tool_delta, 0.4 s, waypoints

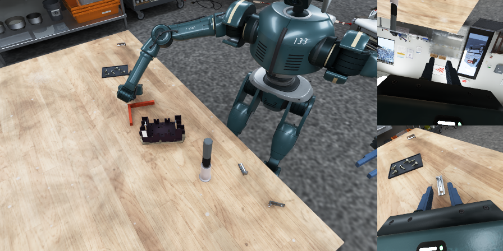R -286 860 1046, -1 49 87, 100 0 1, 36. L 478 594 374, -89 25 -39, 40 0 -92, 28. Base. Camera 1654, 0 75 67, 100 0 0

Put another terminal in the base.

R488500515500500500500 L500500500500501500500 B500500500
